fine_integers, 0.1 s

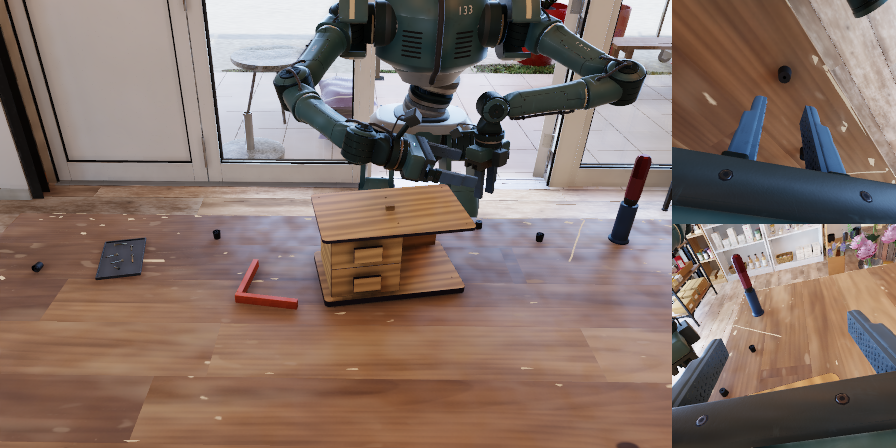R 574 2 276, -8 97 -25, 100 8 0, 110. L 352 113 106, 6 4 -100, -65 76 0, 32. Base. Camera 1563 -218 753, -85 -2 -53, -3 100 0
57390,243,27557,-13246,-14360,-10286,11000,35198,11306,10601,-10713,28826,302,3235,0,0,0

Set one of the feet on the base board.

57387,245,27559,-13247,-14360,-10285,11000,35209,11315,10503,-10879,28884,224,3235,16,-2,3
